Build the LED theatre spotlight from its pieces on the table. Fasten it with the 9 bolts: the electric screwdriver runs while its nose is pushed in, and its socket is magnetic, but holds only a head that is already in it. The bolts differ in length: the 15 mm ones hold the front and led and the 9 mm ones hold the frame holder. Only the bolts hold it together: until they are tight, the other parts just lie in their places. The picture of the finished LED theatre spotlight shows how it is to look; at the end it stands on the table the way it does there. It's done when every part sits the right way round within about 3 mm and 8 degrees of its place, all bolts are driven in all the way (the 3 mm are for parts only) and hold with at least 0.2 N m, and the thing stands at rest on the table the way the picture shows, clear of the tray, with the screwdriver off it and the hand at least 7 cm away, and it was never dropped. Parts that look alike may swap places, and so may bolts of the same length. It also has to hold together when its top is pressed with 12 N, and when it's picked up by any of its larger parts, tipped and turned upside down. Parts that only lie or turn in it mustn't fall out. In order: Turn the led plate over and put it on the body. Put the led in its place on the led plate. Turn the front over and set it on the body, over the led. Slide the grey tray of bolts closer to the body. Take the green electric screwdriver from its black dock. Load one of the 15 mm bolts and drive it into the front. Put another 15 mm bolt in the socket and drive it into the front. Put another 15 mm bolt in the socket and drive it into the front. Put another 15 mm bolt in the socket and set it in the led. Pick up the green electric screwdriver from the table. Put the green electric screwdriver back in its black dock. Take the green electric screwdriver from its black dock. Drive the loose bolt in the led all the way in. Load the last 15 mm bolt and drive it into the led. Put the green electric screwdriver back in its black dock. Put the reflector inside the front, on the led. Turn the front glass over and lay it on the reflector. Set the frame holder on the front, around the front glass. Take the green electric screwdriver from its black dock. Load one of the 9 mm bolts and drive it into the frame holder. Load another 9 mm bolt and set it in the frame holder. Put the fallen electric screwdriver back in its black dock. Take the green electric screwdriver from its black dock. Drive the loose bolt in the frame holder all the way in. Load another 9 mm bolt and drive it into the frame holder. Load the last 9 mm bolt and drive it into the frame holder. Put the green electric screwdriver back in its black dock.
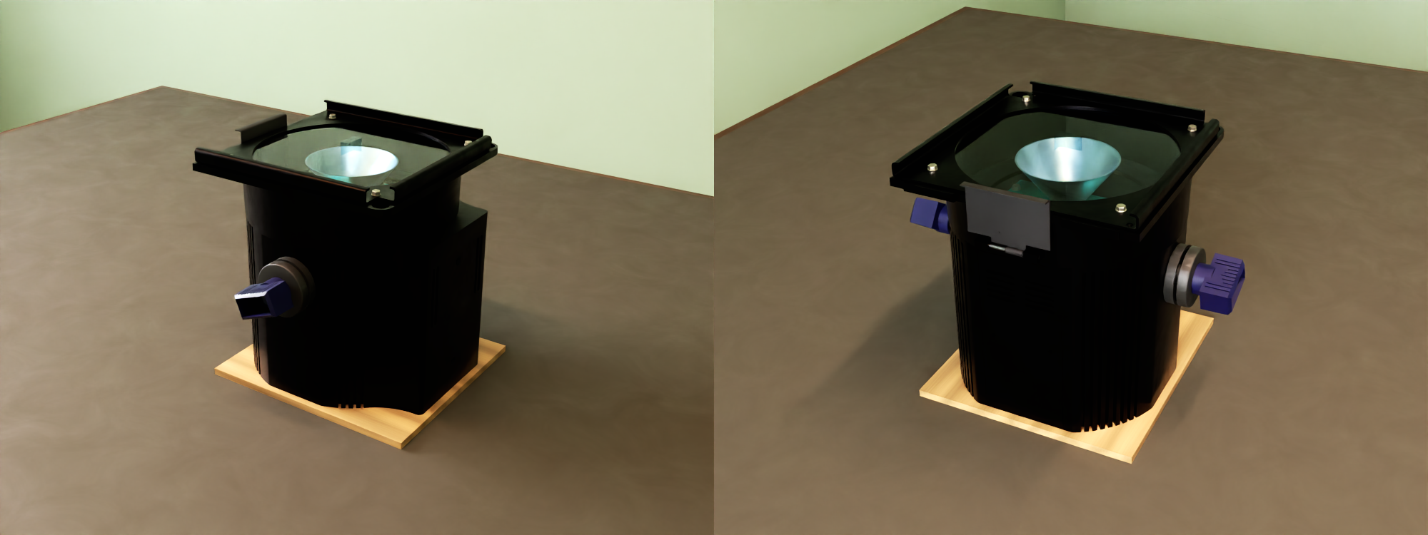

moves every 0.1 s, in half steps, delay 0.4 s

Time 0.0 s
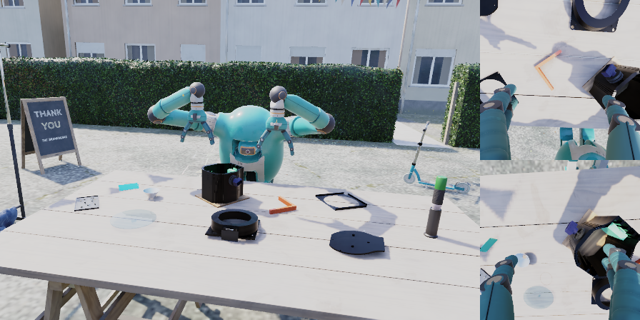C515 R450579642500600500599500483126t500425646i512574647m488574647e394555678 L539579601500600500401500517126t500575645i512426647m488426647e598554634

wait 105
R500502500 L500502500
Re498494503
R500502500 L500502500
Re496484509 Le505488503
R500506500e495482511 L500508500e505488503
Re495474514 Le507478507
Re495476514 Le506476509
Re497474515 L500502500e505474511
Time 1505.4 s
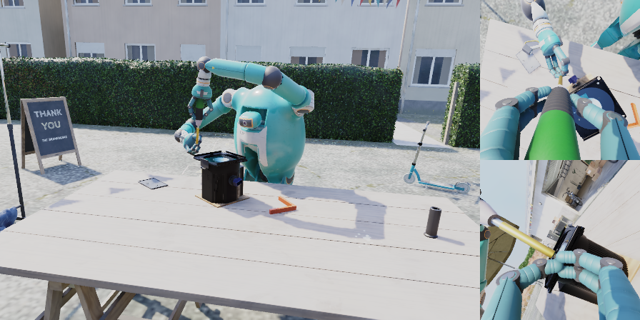C515 R450588649551505414453586478000t500496628i512503630m488504630e425583774 L453550643487597518599513503026t500522644i512480646m488478646e531505612

Rt500502499i500498499m500497499 L501500498495554511500
Rt500503498i500497498m500496498 L501498498493554510500
R498498499 L500496500493554510500e497504500
Rt500502499i500498499m500498499 L500498500493554510500
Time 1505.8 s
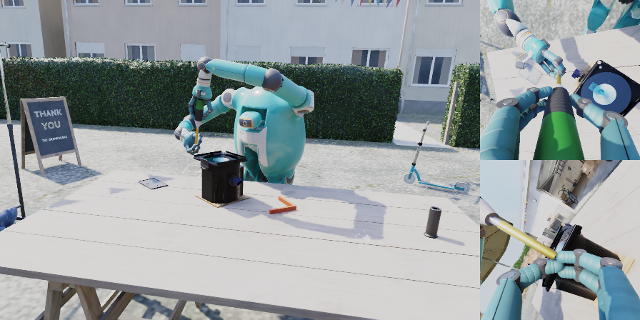C515 R450588649551510414451585481000t500496628i512503630m488504630e423579774 L453550643486597519591520463025t500522644i512481645m488477646e531507611

L500498500493554510500
R500498500502500501500 L500500500495544507500
R502498501507498505500 L500498500499512502500
R499498502510498510500t500504498i500497498m500496498 L501498498502482497500
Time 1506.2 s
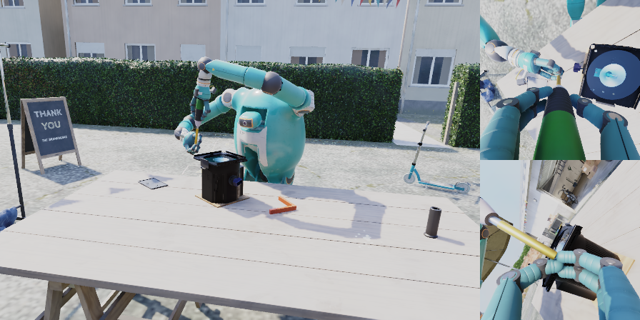C515 R450588649551510414451585481000t500496628i512503630m488504630e423579774 L453550642486597520571524433025t500522644i512481645m488477646e531509610

R499498502511500512500 L501498498505466493500
R499498502510500510500 L502500501505464493500e504488501
L500498503501478496500
R497498500i500496498 L502498501500492497500
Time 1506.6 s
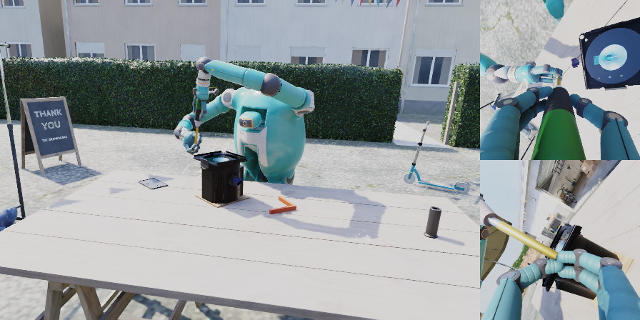C515 R450588649551512415450585482000t500496629i512504630m488504630e421577774 L453550642487597521544524414025t500522644i512481645m488477646e530511610

L500500500
hold
hold
hold
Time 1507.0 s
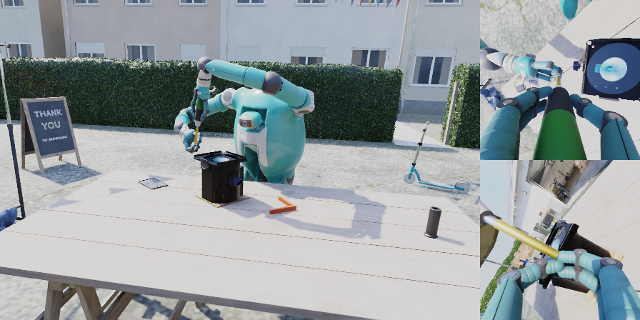C515 R450588650550521416444582487000t500497629i512504630m488504630e417569773 L453550642486597520563524426025t500522644i512481645m488477646e531509610

hold
Li500510497
hold
Rt500503498i500497498
R502502501m500497499
R500506503t500502499i500498499
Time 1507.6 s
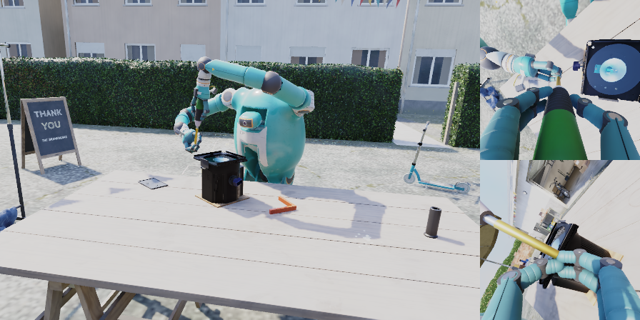C515 R450588650550521416444582487000t500497629i512504630m488504630e417569773 L453550642487597520563524426025t500522645i512481645m488477646e531509610

R498508503
R498510503t500499500i500499500m500499499
R499512502
R499508502
Rt500501499
hold
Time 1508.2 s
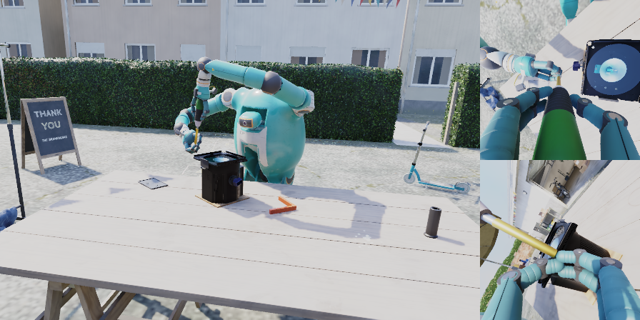C515 R450589650550521416444582487000t500497629i512504630m488504631e418570774 L453550642487597520563524426025t500522644i512481645m488477646e531509610

R502502501
hold
R500500500
hold
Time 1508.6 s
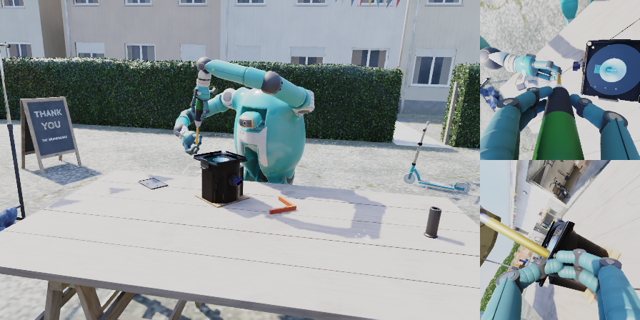C515 R449591650550521416444582487000t500495629i512503631m488504631e418571774 L453550642487597520563524426025t500522644i512481645m488477646e531509610

hold
hold
hold
hold
hold
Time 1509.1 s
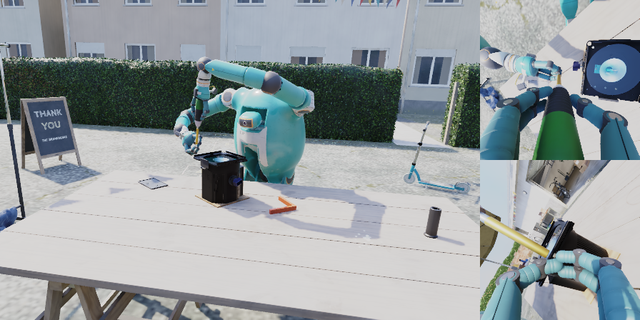C515 R449591650550521416444582487000t500495629i512503631m488504631e418571774 L453550642487597520563524426025t500522644i512481645m488477646e531509610

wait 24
Li500509497
hold
hold
hold
hold
hold
hold
hold
hold
hold
hold
hold
hold
hold
hold
Lm500520492
hold
hold
hold
hold
hold
R502500501495500494500t500502499i500499499m500498499
R502498501486502485500t500503499
R500500503482504477500
R498498503480504476500t500502499
R499498502487502484500t500501499
R500498500495500494500
R500500500498500499500
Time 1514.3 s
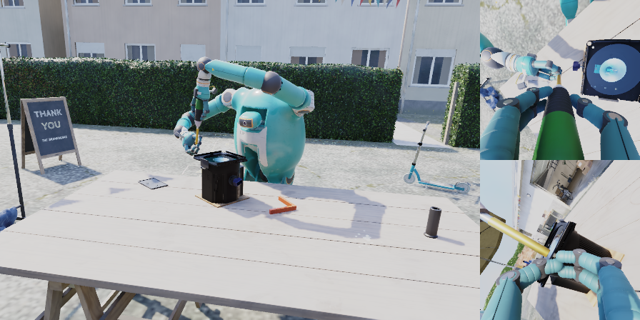C515 R450591651551515415449584484000t500496629i512503630m488504630e421577775 L453550642487597520563524426025t500522644i512481645m488477646e531509610

Rt500502499
hold
hold
hold
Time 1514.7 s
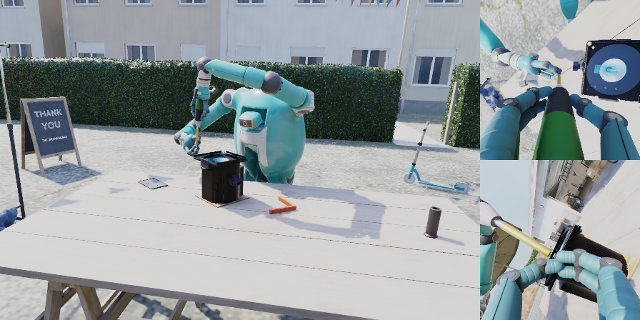C515 R449590651550500414458588476000t500496629i512503630m488504631e429587776 L453550642487597520563524426025t500522644i512481645m488477646e531509610

hold
hold
hold
hold
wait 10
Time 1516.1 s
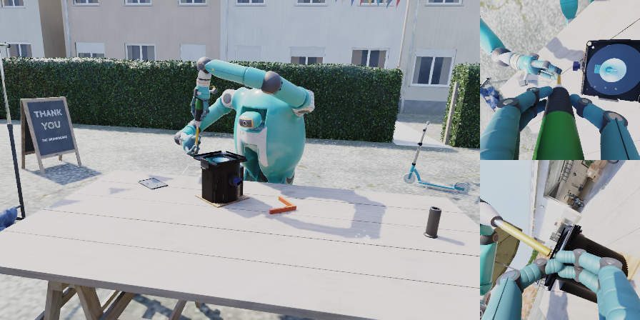C515 R449590651550500413458588476000t500496629i512503630m488504631e429588776 L453550642487597520563524426025t500522644i512481645m488477646e531509610

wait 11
R501496498
R503492500
R503492500
R501494498 Li500508498
R501496498
R503496500
Li500509497
R502498497
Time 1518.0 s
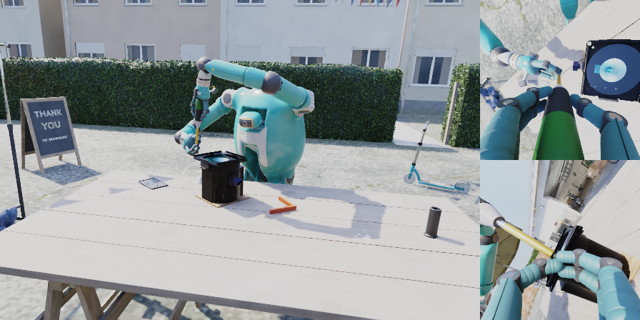C515 R450589651550500413458588476000t500496629i512503630m488504631e429587776 L453550642487597520563524426025t500522644i512481645m488477646e531509610

R503498495
R505498496t500504498i500496498m500495498
R504498498505500503500t500502499i500497499m500497499 L500500500502494501500
R500498500510498510500 L499500502503486500500
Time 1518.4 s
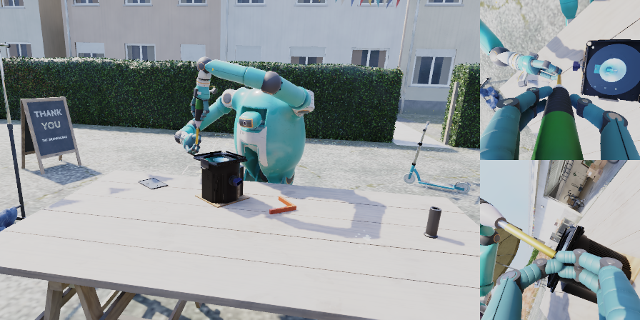C515 R450588651550500413458588476000t500496629i512503630m488504631e428587776 L453550642487597520563524426026t500522644i512481646m488477646e531509610

R498496503512498514500 L499498502505470493500
R498496503512498514500 L499498502505456489500
L499500502505448489500
R500500500502500504500t500499500i500500499m500500499 L499498502505446489500
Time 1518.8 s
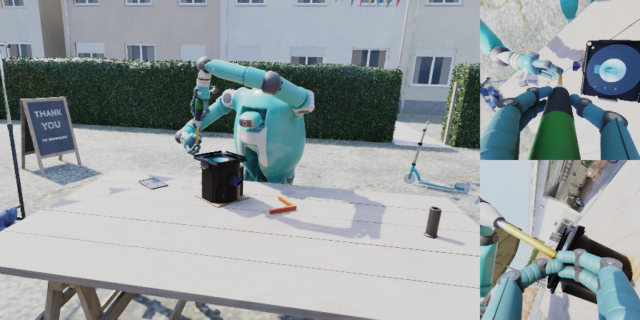C515 R451588650550502413458588477000t500497629i512504630m488503631e427585775 L453550642487597520565524427025t500522644i512481646m488477646e531509610

R500500500 L500498503506446487500e501486506
R498498499 L500498503508448489500
Rt500502499i500497499m500497499 L499498502507448490500
R501498498t500503498i500496498m500497498 L499498502505446489500
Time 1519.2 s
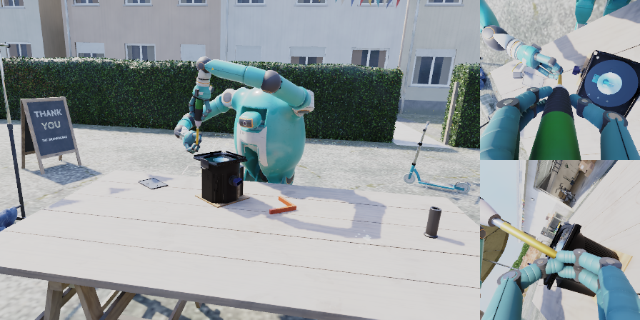C515 R450588650551513415451585483000t500496629i512504631m488503631e421576775 L453550642488597519584521450025t500522644i512481646m488477646e531508611

L499498502506446487500e500486507
Rt500503499m500497499 L499500502506448487500
L500500500506448487500
L498500499505448489500
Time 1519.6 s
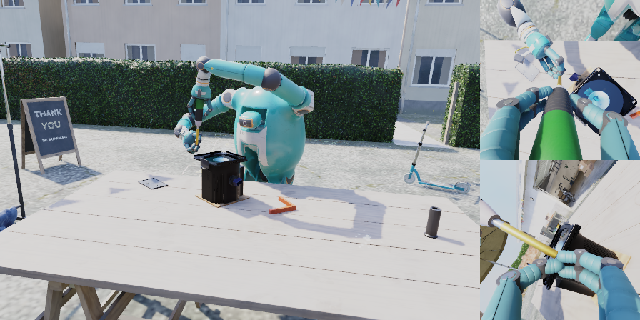C515 R450588650551513415450585484000t500496629i512505631m488504630e421576775 L453550643489597519598514489025t500522644i512481646m488477646e530506612

R500498500505500503500t500499500i500499499m500500499 L498498499503472495500
R499496502510500510500 L500498500499506502500
R498496503512498511500m500499499 L502498501497530508500
R498498503510498510500t500504498i500495498m500495498 L502500501496540509500e502504497
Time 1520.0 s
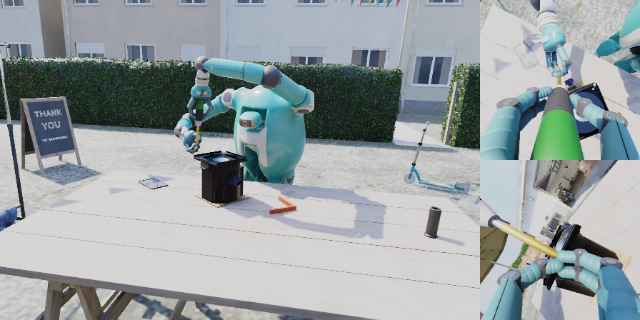C515 R450588650551513415450585484000t500497629i512504631m488504631e421576775 L453550643490598520596504529025t500522644i512481646m488477646e530503613

R499498502507498507500t500503498i500497498m500497498 L501500498497530505500
Rt500504498i500495498m500496498
Rt500502499i500497499m500497499
hold
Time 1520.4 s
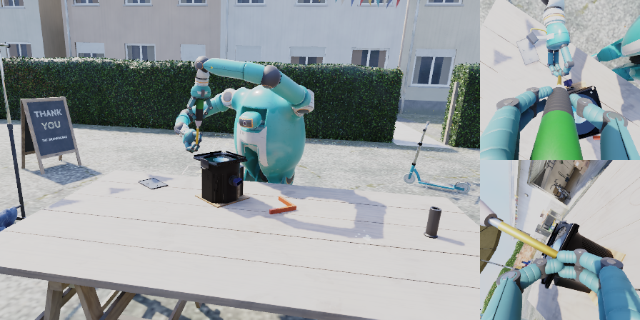C515 R450588651550521416446583488000t500496629i512505631m488504630e417569774 L453550643490598520595504531025t500522644i512481646m488477646e530504613

hold
Ri500497498
hold
hold
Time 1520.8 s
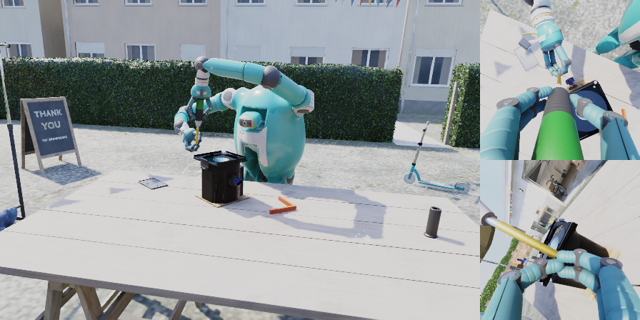C515 R450588651550525417443582490000t500497629i512504631m488503631e416565774 L453550643490598519598506518025t500522644i512481645m488477646e530504613

hold
R500500500
R500502500
R500504500
R499508502
R499512504
R498514506t500499500i500501500m500500499
R499510504i500501500
R500506503i500501500
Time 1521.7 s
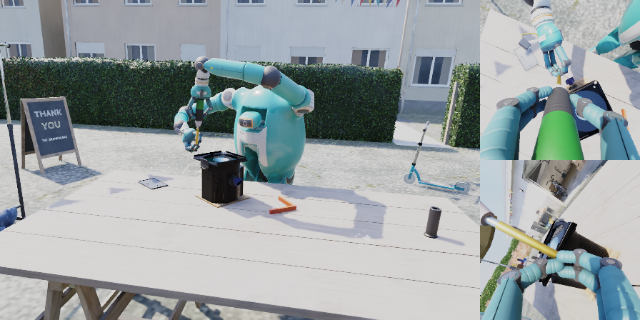C515 R449588651550525417443582490000t500496629i512504631m488503631e416566774 L453550643490598519598506518025t500522644i512481645m488477646e530504613

Rt500501499i500499499m500499499
hold
hold
Ri500499500
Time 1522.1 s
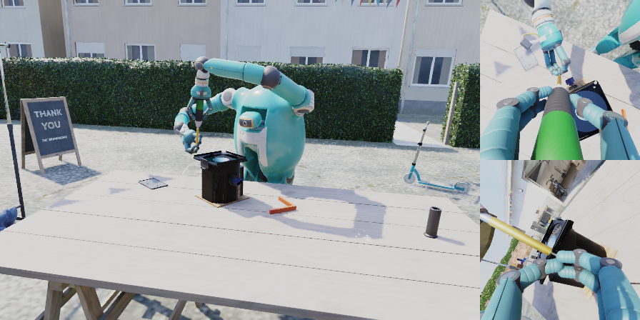C515 R449590652550525417443582490000t500495629i512504630m488504631e417567774 L453550643490598519598506518025t500522644i512481645m488477646e530504613

hold
hold
hold
hold
hold
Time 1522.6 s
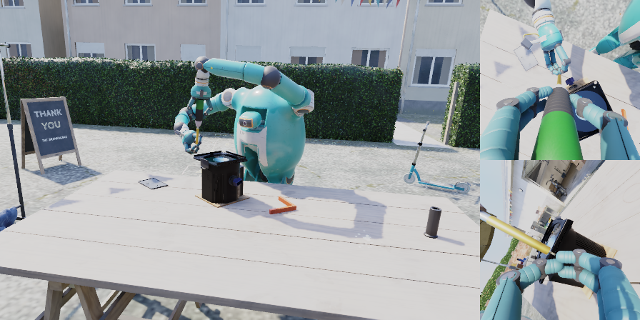C515 R449591652550525417443582490000t500496629i512503630m488504630e417568775 L453550643490598519598506518025t500522644i512481645m488477646e530504613

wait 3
Li500508498
hold
hold
Li500509497
hold
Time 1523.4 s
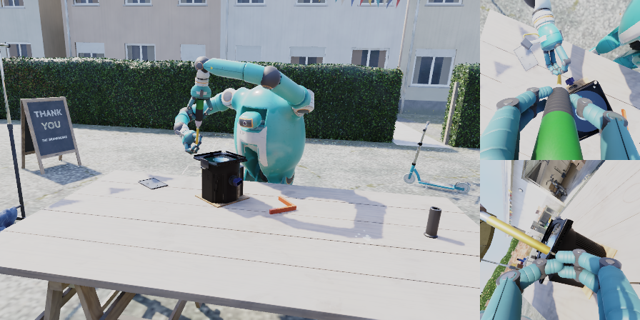C515 R449591652550525417443582490000t500496629i512503630m488504630e417568775 L453550643490598519598506518025t500522644i512481645m488477646e530504613

hold
hold
hold
hold
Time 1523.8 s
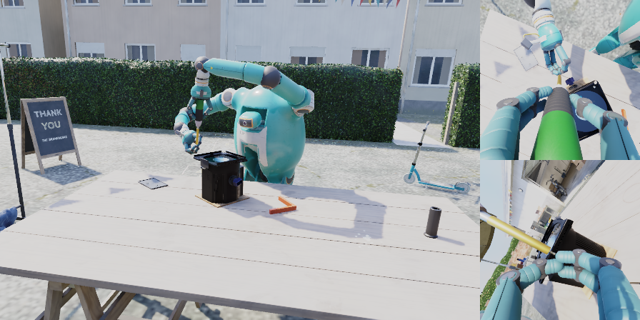C515 R449591652550525417443582490000t500496629i512503630m488504630e417568775 L453550643490598519598506518026t500522644i512481646m488477646e530504613

hold
hold
hold
hold
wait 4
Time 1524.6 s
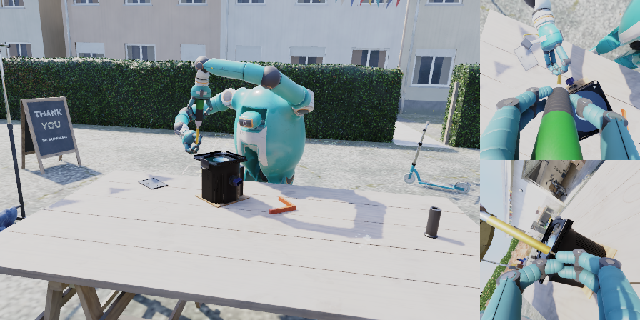C515 R449591652550525417443582490000t500496629i512503630m488504630e417568775 L453550643490598519598506518026t500522644i512481646m488477646e530504613

hold
hold
hold
hold
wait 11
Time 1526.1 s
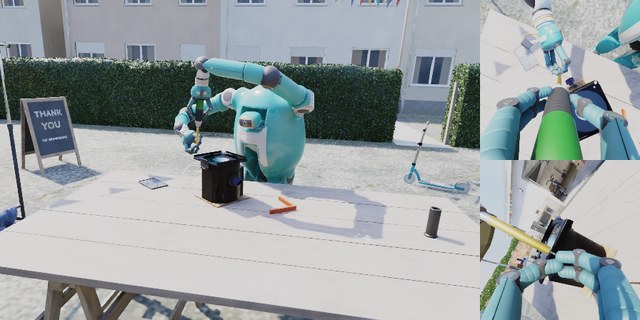C515 R449591652550525417443582490000t500496629i512503630m488504630e417568775 L453550643490598519598506518026t500522644i512481646m488477646e530504613

hold
hold
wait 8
R499500502i500501500
R495500511t500498500i500503500m500502500
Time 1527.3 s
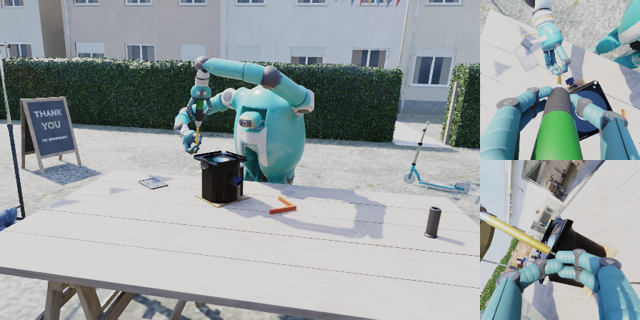C515 R449591652550525417443582490000t500496629i512503630m488504630e417568775 L453550643490598519598506518026t500522644i512481646m488477646e530504613

R489502519t500494500i500507500m500505500
R487502522t500490501i500509501m500509500
R488502521t500492501
hold
Ri500502500
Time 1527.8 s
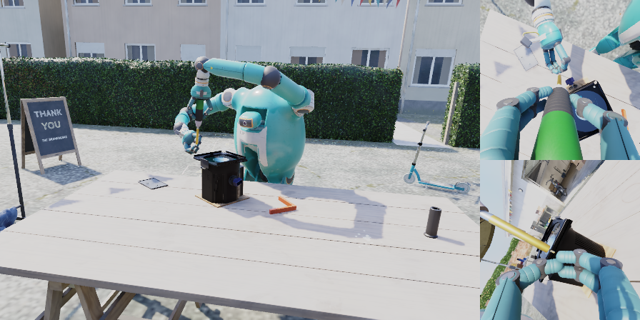C515 R448591653550525417443582490000t500495629i512504630m488505630e417568776 L453550643490598519598506518026t500522644i512481646m488477646e530504613

hold
Lm500521491
hold
hold
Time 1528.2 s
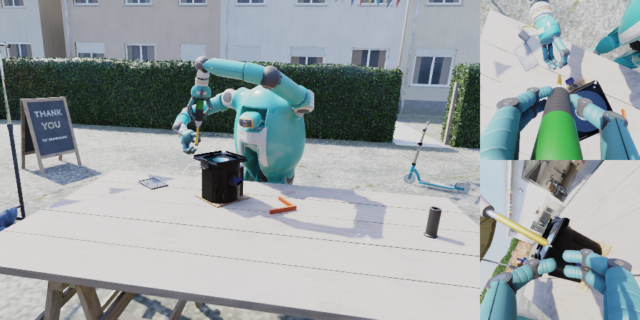C515 R446591657550525417443582490009t500486630i512512631m488513630e419568779 L453550643490598519598506518026t500522644i512481646m488477646e530504613

hold
hold
hold
hold
hold
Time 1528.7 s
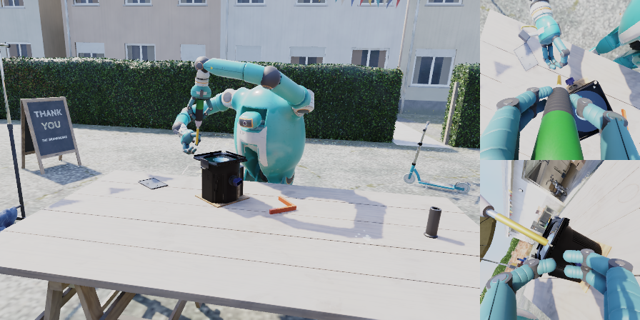C515 R446591656550525417443582490010t500486630i512513631m488513630e419568779 L453550643490598519598506518025t500522644i512481646m488477645e530504613

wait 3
R496502502500500503500 L502496501
R477510508501494523500e488470499 L502486497499500502500
R456520514502488546500 L508478489
R447530507504480564500 L524482463494500498500
R443540497507472573500 L541496434491500496500
R440542492508464576500 L548502417489500495500m500521492e544494472
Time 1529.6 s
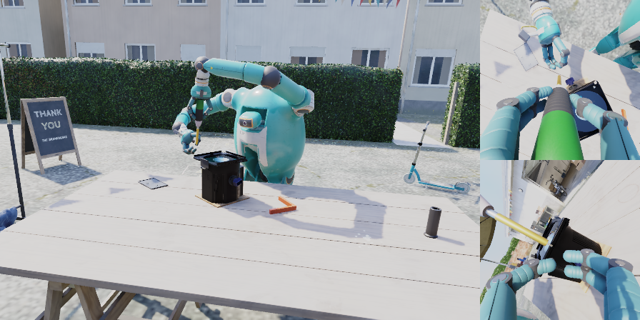C515 R446591657550525417443581490010t500486630i512513631m488513630e419567779 L453550643490598519598506518025t500522644i512481646m488477645e530504613

R440542492510460573500 L548502417489500492500
R440542495512456570500 L546500420487500494500
R440544495515450566500 L547500418487500494500
R441542490517446563500 L551500416487500494500e541494480
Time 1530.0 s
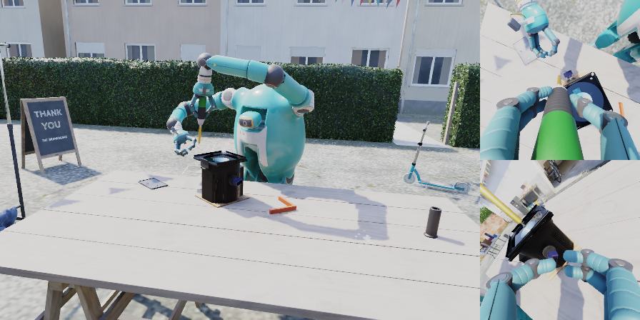C515 R435598658545549425415550481010t500486630i512513631m488513630e414558776 L458547635491598515598506518025t500522644i512481646m488477645e535502610

R441542490519444560500 L550504418487500494500
R442544492521440554500 L542510429489500495500
R443544494523436550500 L531516446491500496500
R443544494527434545500 L518524471495500497500
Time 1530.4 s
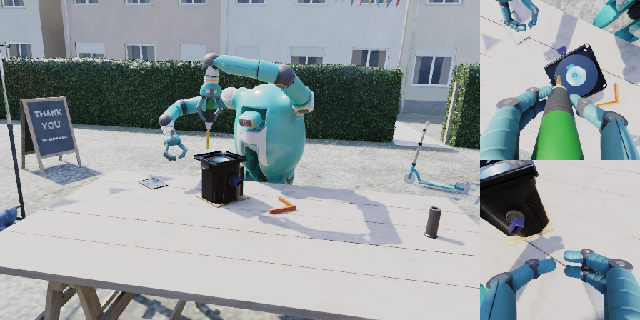C515 R422608657534576444412505453010t500486630i512513631m488513630e410555764 L468548617496600507598503518025t500522644i512481646m488477645e544502605

R443546494530434541500 L506526492
R447548492532438532500 L500514500
R456548494529446525500 L499502502
R472552495519464515500
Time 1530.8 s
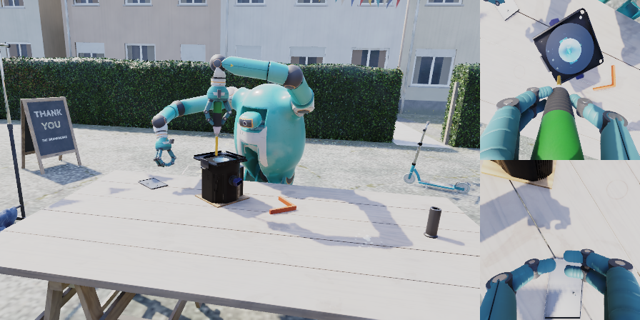C515 R409619656519593470445484418010t500486630i512513631m488513630e408555747 L477551601499600499598501518025t500522644i512481646m488477645e552503601

R488556499507484507500e513516470
R497550500
R498536499
R500524500500500500500
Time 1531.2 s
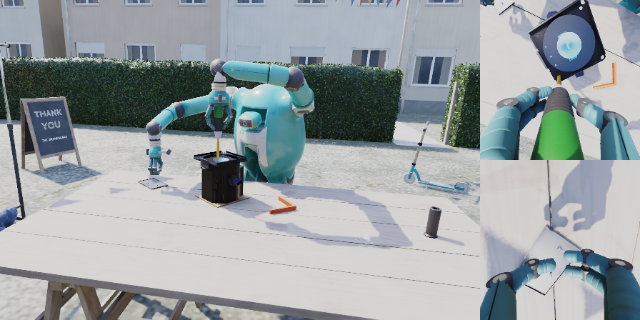C515 R397629655503600497491497400010t500486630i512513631m488513630e411556729 L478555600500600498598500518025t500522644i512481646m488477645e552505600

hold
hold
hold
hold
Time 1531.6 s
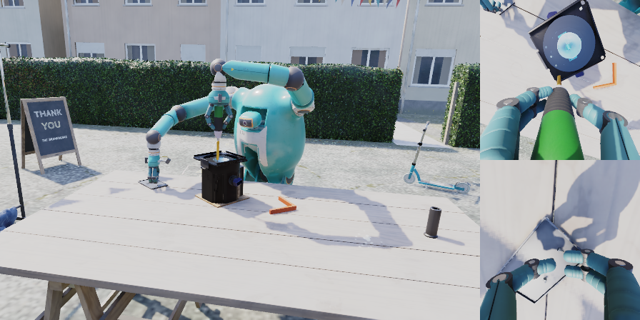C515 R395638655500600500498500400010t500486630i512513631m488513630e413560725 L478554600500600498598500518025t500522644i512481646m488477645e552504600

hold
hold
hold
hold
hold
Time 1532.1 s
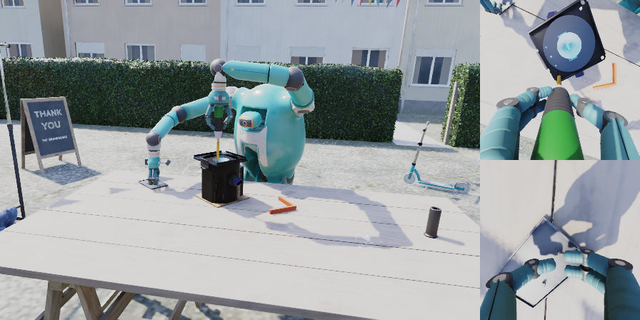C515 R395640655500600500499500400010t500486630i512513631m488513630e414560724 L478554600500600498598500518025t500522644i512481646m488477645e552504600

hold
hold
hold
hold
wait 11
